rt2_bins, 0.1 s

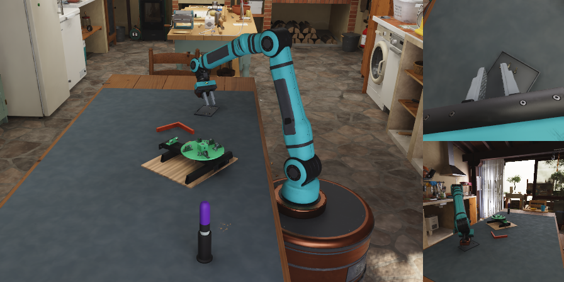R 524 -359 55, -32 58 -75, 87 49 1, 26. Base. Camera 379 1782 846, 6 -90 -43, -100 -7 1

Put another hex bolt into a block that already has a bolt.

0 125 117 125 130 129 124 194 128 128 128
